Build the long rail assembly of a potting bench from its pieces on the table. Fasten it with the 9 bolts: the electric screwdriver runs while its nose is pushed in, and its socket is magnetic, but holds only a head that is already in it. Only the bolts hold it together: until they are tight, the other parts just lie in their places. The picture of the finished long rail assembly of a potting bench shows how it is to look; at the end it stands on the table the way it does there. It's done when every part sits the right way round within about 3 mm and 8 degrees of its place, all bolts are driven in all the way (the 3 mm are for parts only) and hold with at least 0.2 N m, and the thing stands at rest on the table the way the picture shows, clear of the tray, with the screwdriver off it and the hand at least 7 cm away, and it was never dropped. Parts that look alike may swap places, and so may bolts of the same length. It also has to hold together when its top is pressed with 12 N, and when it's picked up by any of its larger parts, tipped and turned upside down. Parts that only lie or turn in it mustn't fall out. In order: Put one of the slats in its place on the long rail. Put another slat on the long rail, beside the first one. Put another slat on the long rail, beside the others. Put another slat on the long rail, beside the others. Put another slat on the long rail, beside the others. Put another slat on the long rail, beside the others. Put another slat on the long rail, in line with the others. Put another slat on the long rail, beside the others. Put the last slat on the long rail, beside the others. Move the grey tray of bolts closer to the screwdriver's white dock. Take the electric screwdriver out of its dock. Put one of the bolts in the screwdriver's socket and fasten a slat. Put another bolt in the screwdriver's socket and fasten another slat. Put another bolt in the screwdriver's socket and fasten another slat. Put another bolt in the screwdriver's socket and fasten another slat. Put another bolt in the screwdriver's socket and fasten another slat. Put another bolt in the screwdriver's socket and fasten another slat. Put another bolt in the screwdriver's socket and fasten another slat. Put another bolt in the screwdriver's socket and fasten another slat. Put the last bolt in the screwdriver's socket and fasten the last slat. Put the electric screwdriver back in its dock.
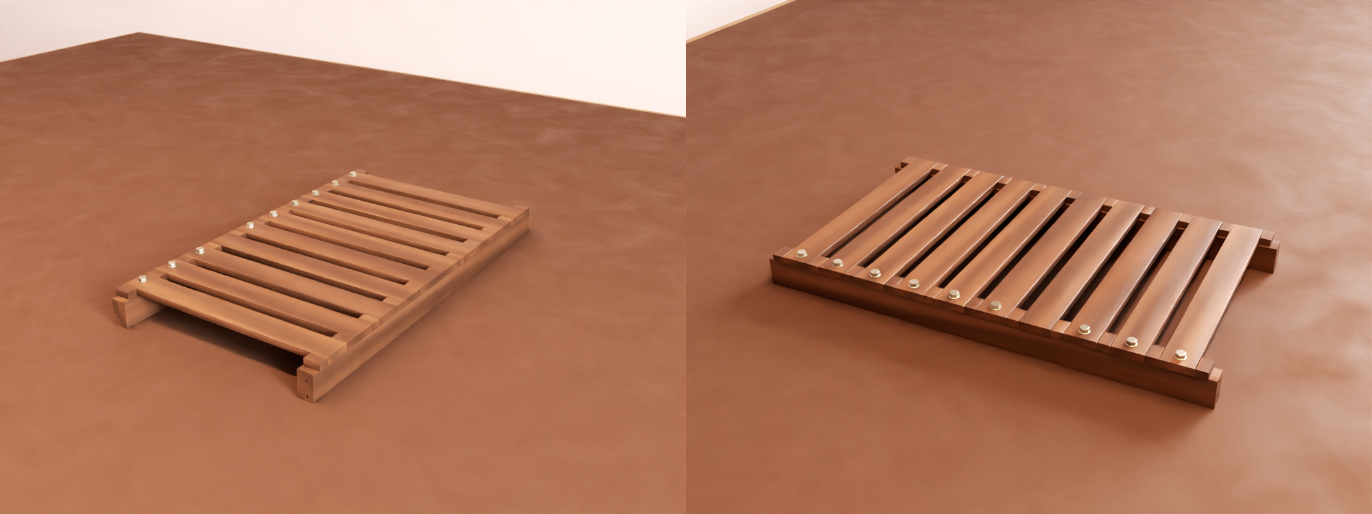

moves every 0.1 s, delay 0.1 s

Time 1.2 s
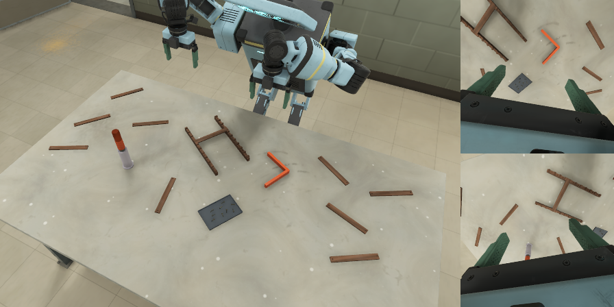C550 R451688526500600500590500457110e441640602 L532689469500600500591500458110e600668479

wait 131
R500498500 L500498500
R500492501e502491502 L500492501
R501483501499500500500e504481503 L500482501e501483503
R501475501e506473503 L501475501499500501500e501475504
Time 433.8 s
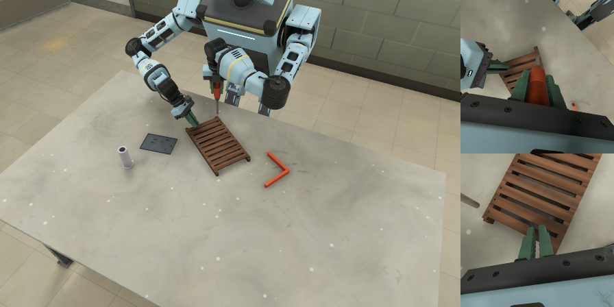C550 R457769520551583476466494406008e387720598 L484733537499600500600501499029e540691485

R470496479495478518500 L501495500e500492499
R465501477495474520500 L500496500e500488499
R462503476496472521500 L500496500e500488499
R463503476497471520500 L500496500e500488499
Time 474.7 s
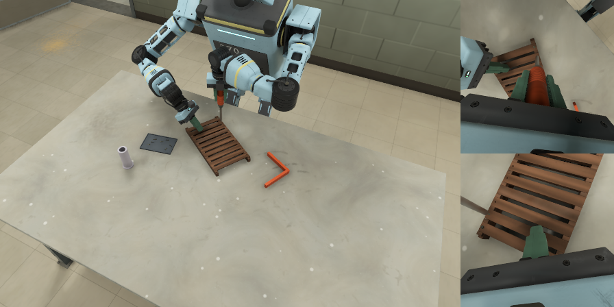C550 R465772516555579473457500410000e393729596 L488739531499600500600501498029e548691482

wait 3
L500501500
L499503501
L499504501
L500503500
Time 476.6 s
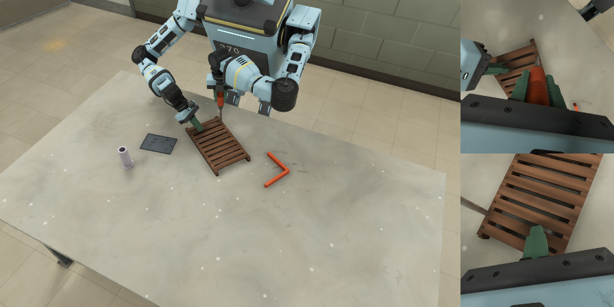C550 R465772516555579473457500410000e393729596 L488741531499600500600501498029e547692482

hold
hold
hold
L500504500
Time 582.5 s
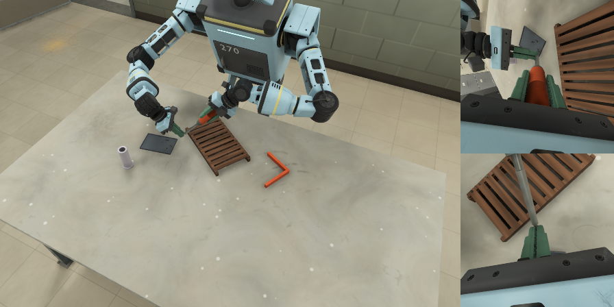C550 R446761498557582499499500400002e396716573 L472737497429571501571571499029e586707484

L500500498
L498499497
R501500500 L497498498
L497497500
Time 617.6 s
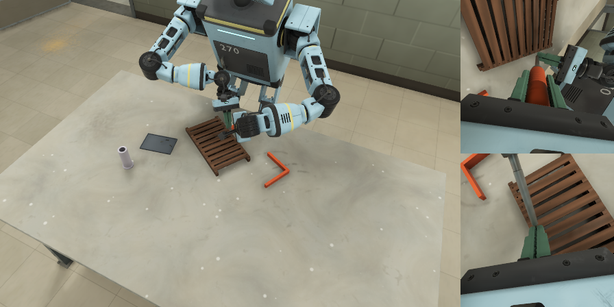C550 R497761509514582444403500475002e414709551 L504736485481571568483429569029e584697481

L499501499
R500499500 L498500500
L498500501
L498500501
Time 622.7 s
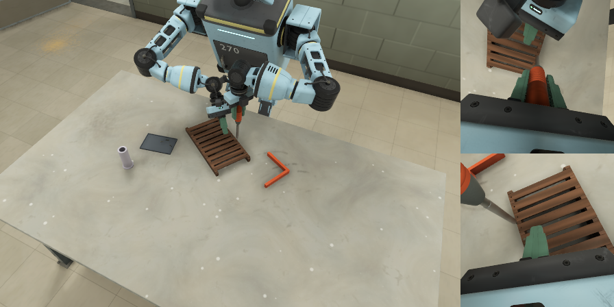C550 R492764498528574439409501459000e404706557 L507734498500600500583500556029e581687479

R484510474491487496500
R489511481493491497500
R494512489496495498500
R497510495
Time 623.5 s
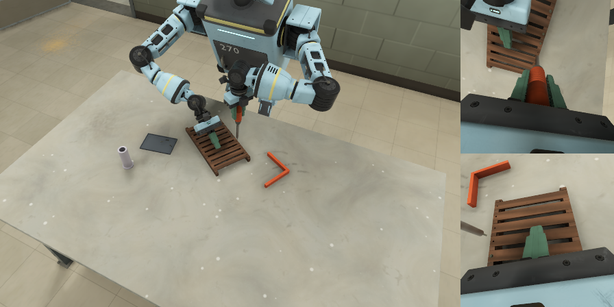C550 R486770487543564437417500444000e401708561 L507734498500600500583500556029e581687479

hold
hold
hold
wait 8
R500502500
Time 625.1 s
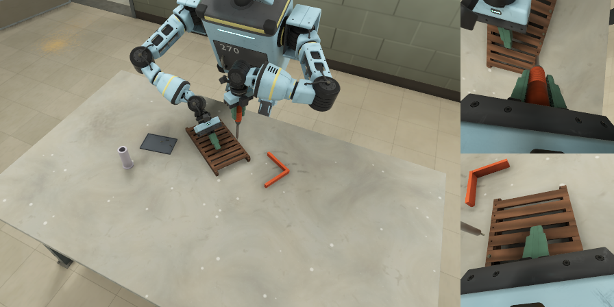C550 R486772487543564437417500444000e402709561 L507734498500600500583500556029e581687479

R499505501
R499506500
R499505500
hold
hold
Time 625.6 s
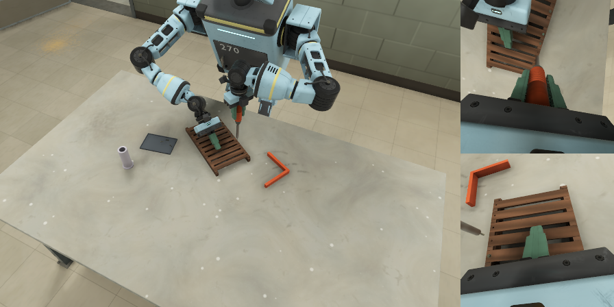C550 R486772487544564436418500443000e402709561 L507734499500600500583500556029e581687479

hold
hold
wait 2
Re501492493
hold
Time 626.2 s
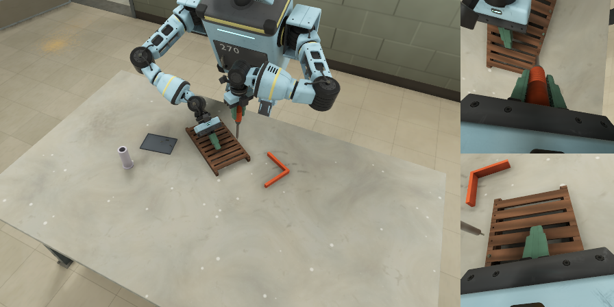C550 R486772487544564436418500443000e402708560 L507734499500600500583500556029e581687479

hold
hold
hold
hold
hold
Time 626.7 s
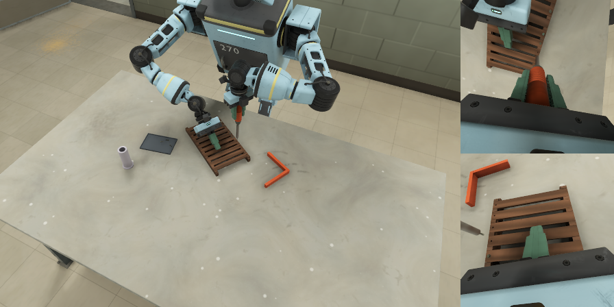C550 R486772487543564436418500443000e402707560 L507733499500600500583500556029e581687479

hold
hold
hold
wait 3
L499503501
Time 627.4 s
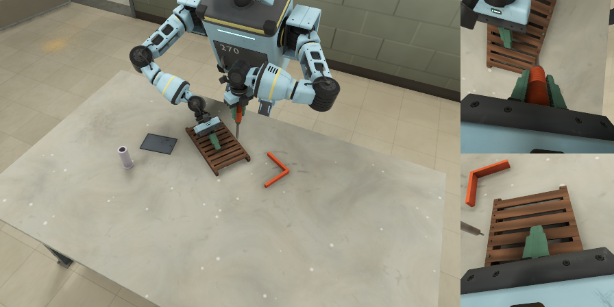C550 R486772487543564436418500443000e402707560 L507734499500600500583500556029e581688479

L498506502
L498509502
L498510503
L498508502
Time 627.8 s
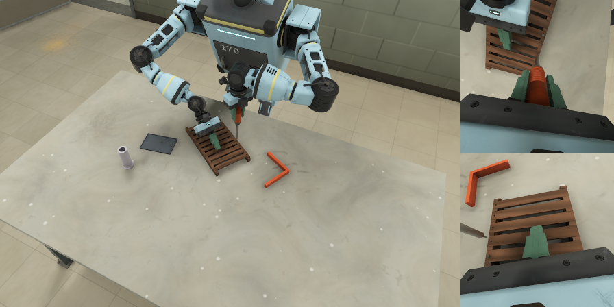C550 R486772487543564436418500443000e402707560 L506736499500600500583500556029e580689479

L499505501
L500503500
L500502500
hold
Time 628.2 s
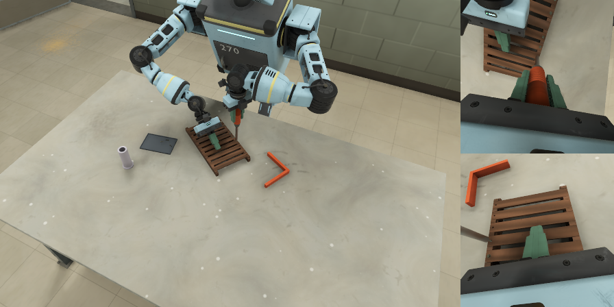C550 R486772487543564436418500443000e402707560 L506739500500600500583500556029e580690479

hold
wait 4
L500501500
L500503500
L500503500
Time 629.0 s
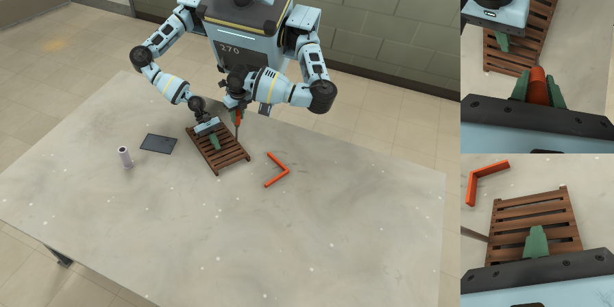C550 R486772487543564436418500443000e402707560 L506740500500600500583500556029e580691479

L500503499
L500502499
L500502500
L500503500
L500504500
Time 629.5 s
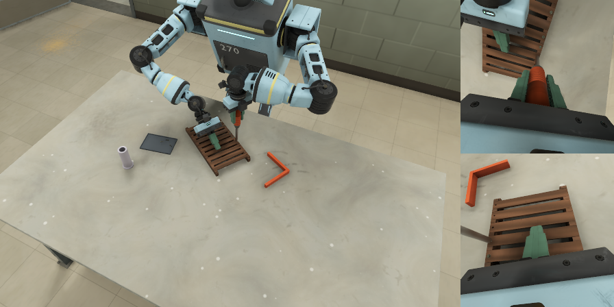C550 R486772487543564436418500443000e402707560 L506741500500600500583500556029e580692479

hold
hold
L500504500
hold
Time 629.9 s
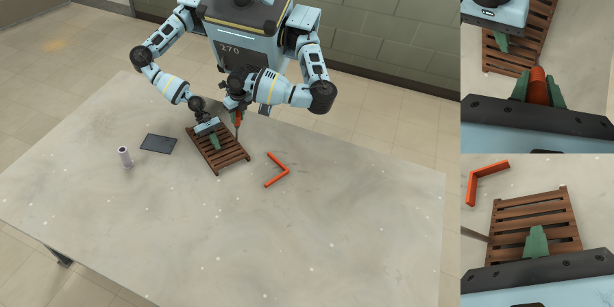C550 R486772487543564436418500443000e402707560 L506741500500600500583500556029e580692479

hold
hold
hold
L500504500
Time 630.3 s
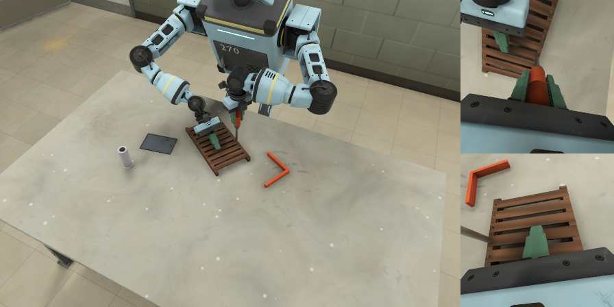C550 R486772487543564436418500443000e402707560 L506741500500600500583500556029e580692479

hold
hold
hold
hold
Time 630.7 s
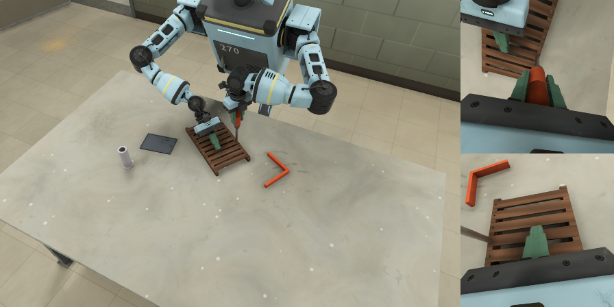C550 R486772487543564436418500443000e402707560 L506741500500600500583500556029e580692479

L500504500
hold
hold
hold
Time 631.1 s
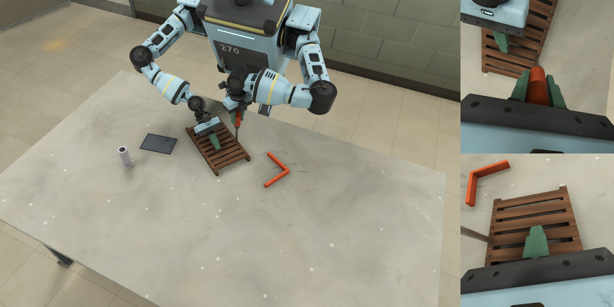C550 R486772487543564436418500443000e402707560 L506742500500600500583500556029e580692479

L500504500
hold
hold
L500504500
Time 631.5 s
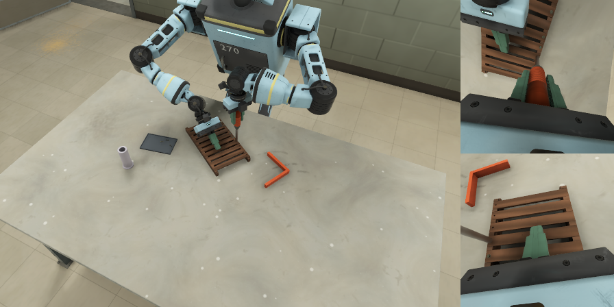C550 R486772487543564436418500443000e402707560 L506742500500600500583500556029e580692479

hold
hold
L500504499
hold
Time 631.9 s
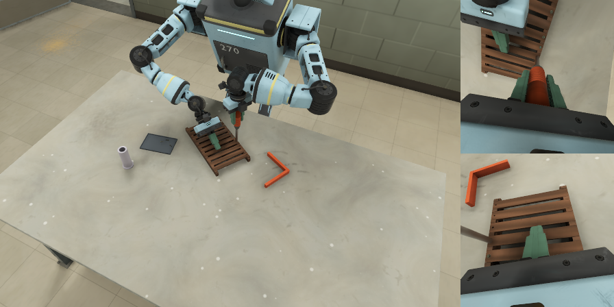C550 R486772487543564436418500443000e402707560 L506742500500600500583500556029e580692479

L500504500
hold
hold
hold
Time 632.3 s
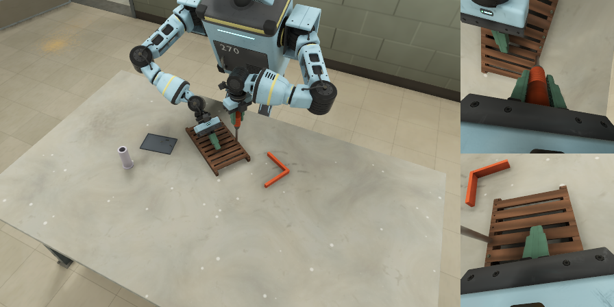C550 R486772487543564436418500443000e402707560 L506742500500600500583500556029e580692479

L500504500
hold
hold
L500504500
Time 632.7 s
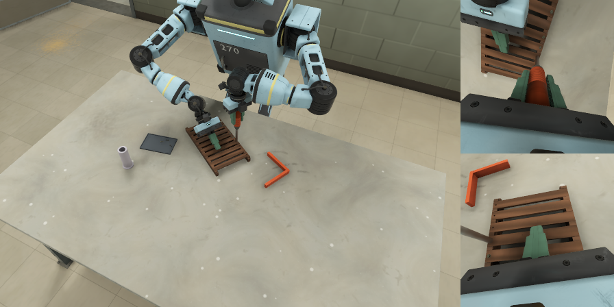C550 R486772487543564436418500443000e402707560 L506742500500600500583500556029e580692479

hold
hold
hold
hold
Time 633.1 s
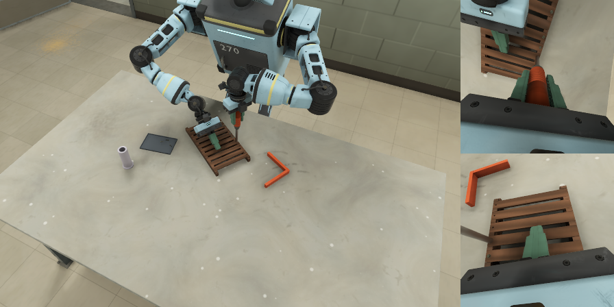C550 R486772487543564436418500443000e402707560 L506742500500600500583500556029e580692479

hold
hold
Le497544510
hold
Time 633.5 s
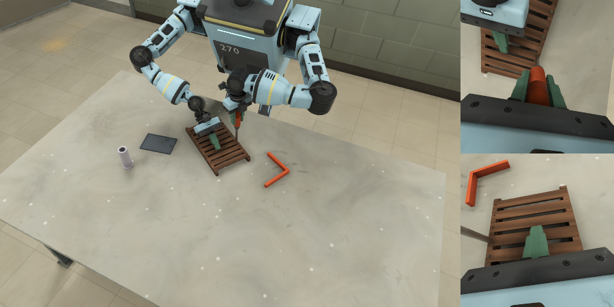C550 R486772487543564436417500443000e402707560 L506742500500600500583500556029e579699480

hold
hold
hold
L500503499
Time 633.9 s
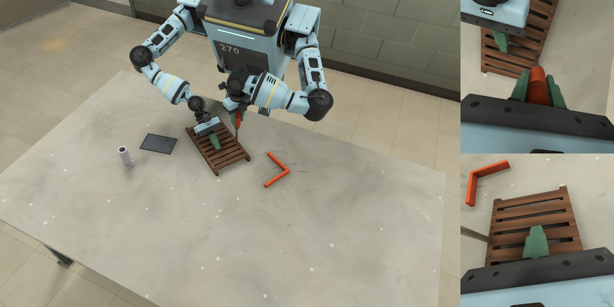C550 R486772487543564436418500443000e402707560 L506742500500600500583500556029e579703481

L500501499e501494499
L500498499e501489497
L500495500e501488497
L500491500e500487497
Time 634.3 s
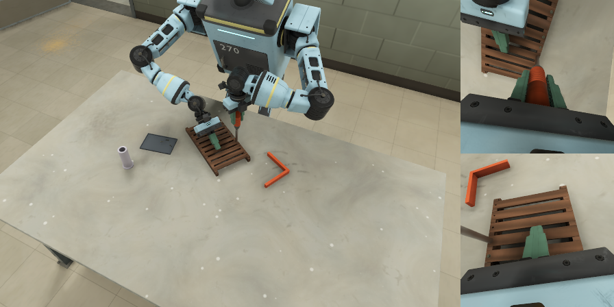C550 R486772487543564436418500443000e402707560 L506742500500600500583500556029e580700481

R500504501501500501514 L500486501
R500502501501500500510 L500486500e499487497
R500499501 L500487500
R496494501503503499500 L500490499
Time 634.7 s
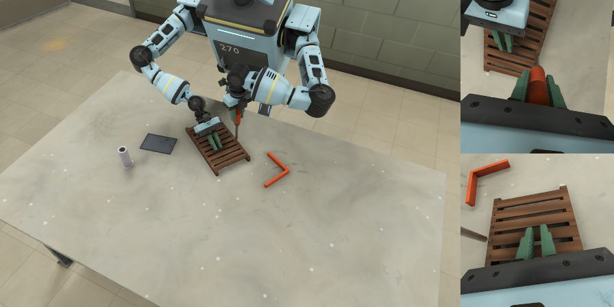C550 R486772487543564437418500443010e402707560 L506737500500600500583500556029e579694479

R492490502506506497500 L500492499
R484490504511511495500 L500494500
R477492506516515493500 L500496500e500492499
R471496507520520491500 L500497500e501489498
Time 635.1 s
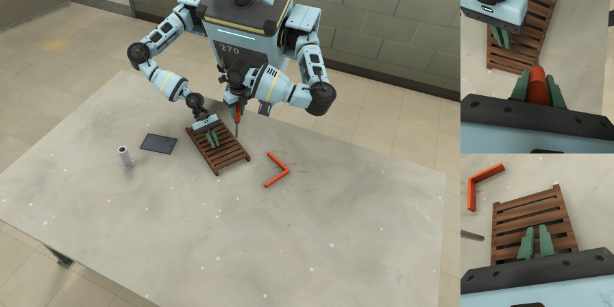C550 R481768488539569440412511455010e398700560 L506734500500600500583500556029e579692479

R467501509523524489500 L500497500e501489499
R466503510524527490500 L500497501
R465503509523528491500 L499497500
R464505509522529492500 L500498500
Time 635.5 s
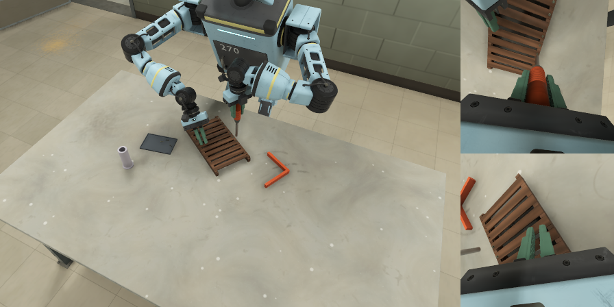C550 R466768492531583452406533497010e393694564 L506732500500600500583500556029e579689479

R464503508521530494500 L500497500
R464502510520530496500 L500497500
R464502510519531497500 L500497500
R463501510518532498500e496492504 L500497500
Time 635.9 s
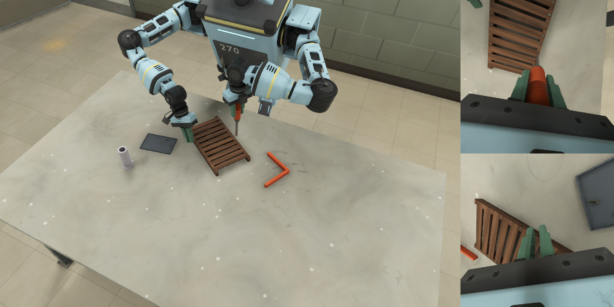C550 R451769496520593468420534549010e390692568 L506731500500600500583500556029e579689479

R463500509518532499500 L500497500
R463500509517533501500 L500497500
R465500510515534503500 L500497500
R468499510513531504500e499493499 L500497500
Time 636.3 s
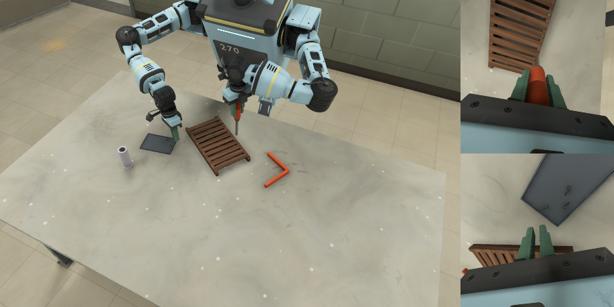C550 R436769499510598484450519585010e389690568 L506730500500600500583500556029e579688479

R471500509511527503500 L500497500
R478501507508520503500
R486501504505513503500 L500498500
R493501502503507502500
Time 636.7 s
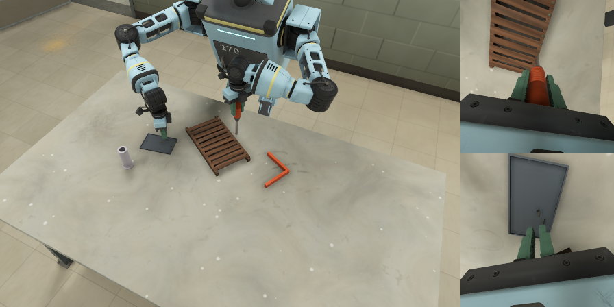C550 R423769503501600499490502599010e389688568 L506729500500600500583500556029e579688479

hold
hold
R500500500500500500500
hold
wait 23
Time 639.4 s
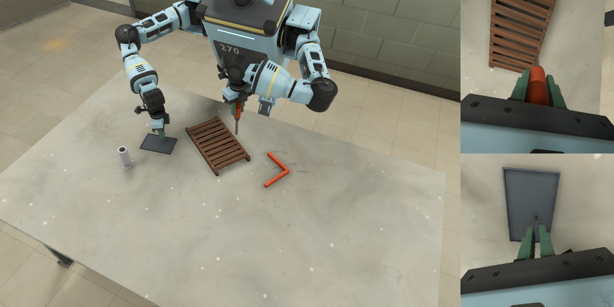C550 R422769504500600500494500600010e389688568 L506729500500600500583500556029e579688479

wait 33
R500502500
R499505500
R498508500
R496511500
R496513501
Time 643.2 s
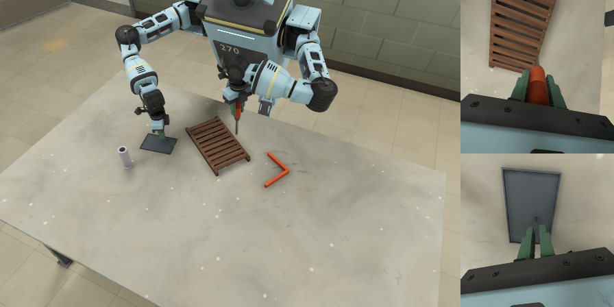C550 R421772504500600500494500600010e389690568 L506729500500600500583500556029e579688479

R497514501
R498512500
R499510500
R500508500
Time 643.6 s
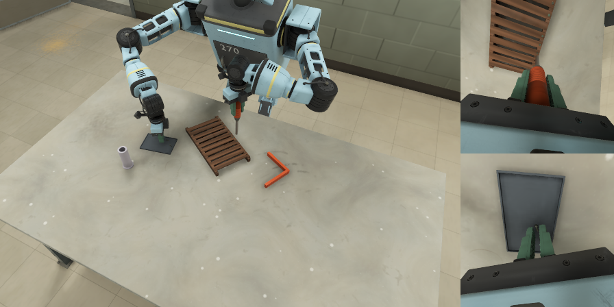C550 R420778504500600501494499600010e390693568 L506729500500600500583500556029e579688479

R500505500
R500503500
hold
R501501500500501500490
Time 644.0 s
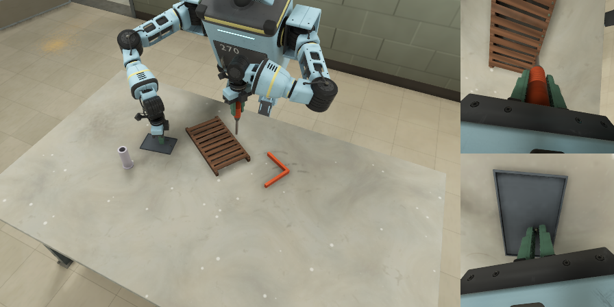C550 R420779504500600500494500600010e390693568 L506729500500600500583500556029e579688479

hold
hold
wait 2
R500499500
R499497500
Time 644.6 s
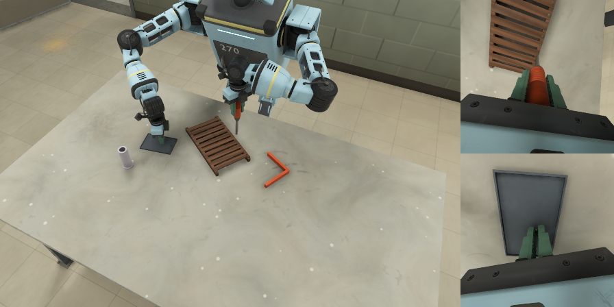C550 R420779504500600500495500600006e390693568 L506730500500600500583500556029e579688479

R497496499e499494499
R496496499
R496499499
R497503499
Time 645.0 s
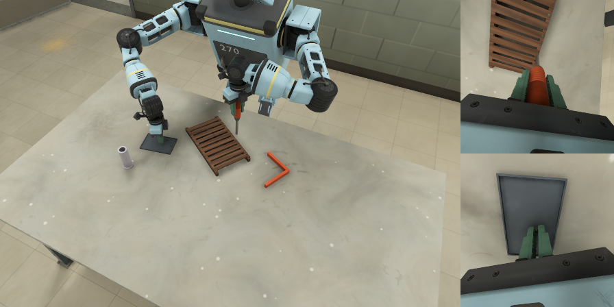C550 R419778503500600500495500600006e390692568 L506729500500600500583500556029e579688478

R499505499
R500503500
hold
R500501501500500500514
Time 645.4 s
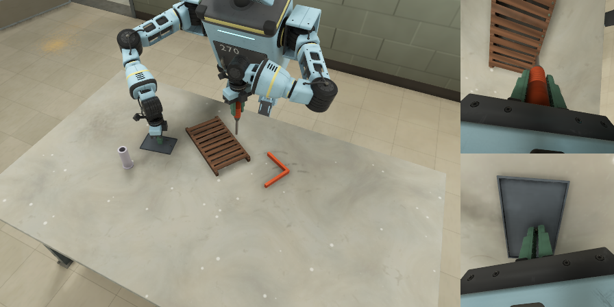C550 R418779503500600500495500600006e390693568 L506729500500600500583500556029e579688478

R500501500500500500504
hold
hold
R501501500
R502501500
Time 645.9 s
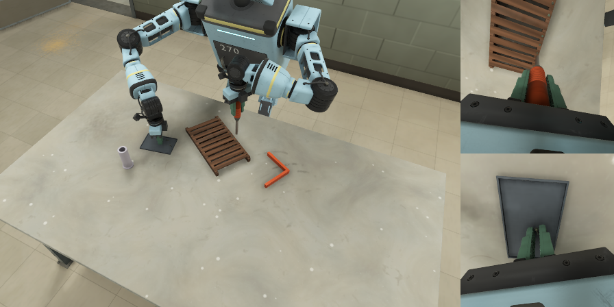C550 R418779503500600500495500600010e390693568 L506729500500600500583500556029e579688478

R504501500
R506501500
R506501500
hold
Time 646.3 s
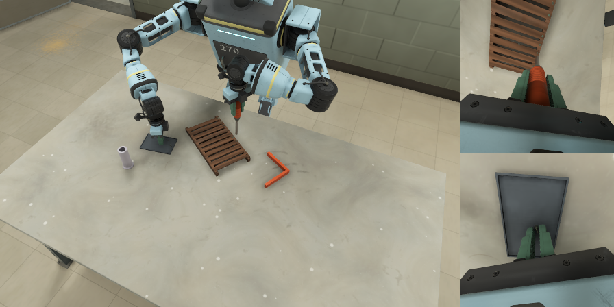C550 R420779503500600500495500600010e391693567 L506729500500600500583500556029e579688478

R502502500
hold
hold
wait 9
R501502500500500500490
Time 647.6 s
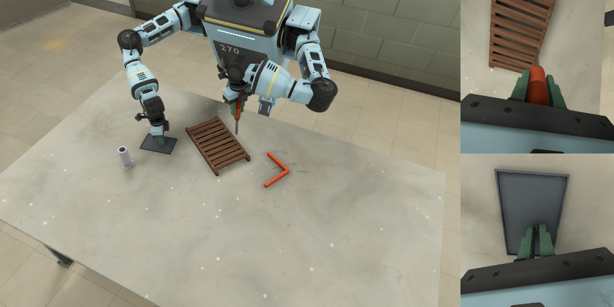C550 R420779503500600500495500600010e391693567 L506729500500600500583500556029e579688478

hold
hold
hold
hold
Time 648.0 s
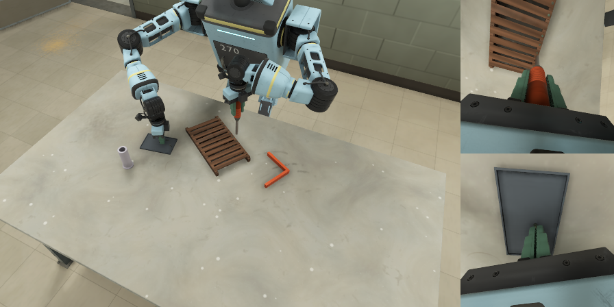C550 R421779503500600500495500600001e391693567 L506729500500600500583500556029e579688478

hold
hold
hold
hold
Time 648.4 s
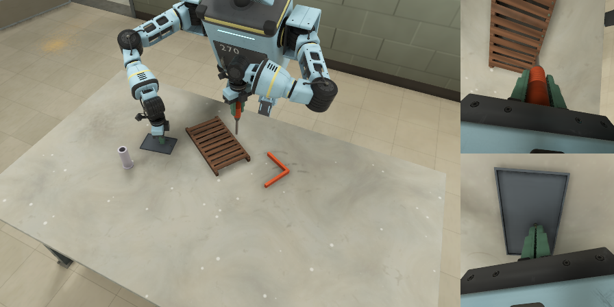C550 R421779503500600500495500600001e391693567 L506729500500600500583500556029e579688478

hold
hold
hold
hold
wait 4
